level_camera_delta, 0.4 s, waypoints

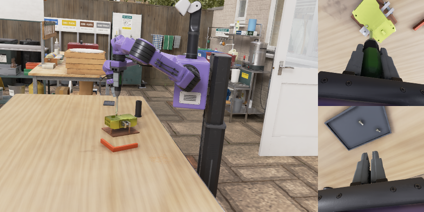R -282 494 2108, 26 96 -4, 14 0 99, 9. L -196 303 1559, 0 100 0, -32 -1 -95, 32. Base. Camera 1320, 2 25 97, 100 -7 0

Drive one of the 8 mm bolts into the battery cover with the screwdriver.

R497529534501448482501 L500499500500500500494 B500500500
